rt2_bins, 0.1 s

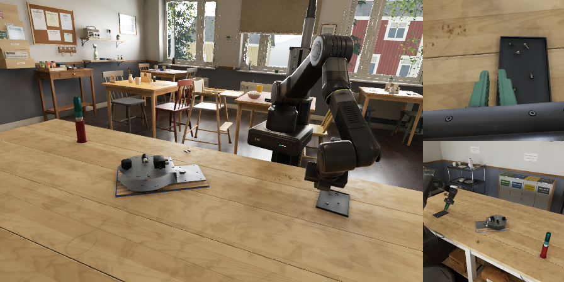R 482 288 826, -68 -15 -72, -21 98 -1, 12. Base. Camera 1309 374 1227, -80 -50 -34, -55 84 5

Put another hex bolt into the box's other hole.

0 124 140 123 125 134 127 227 128 128 128
